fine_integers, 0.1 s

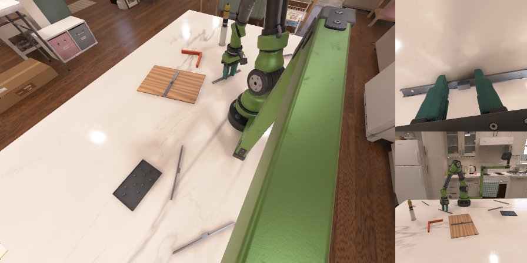R 177 -213 18, 0 -1 -100, 48 88 -1, 40. Camera 12 442 530, 24 -44 -87, -88 -48 0
17747,-21297,1806,-7831,-30390,104,4000

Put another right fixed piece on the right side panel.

17742,-21298,1826,-7846,-30453,13,0
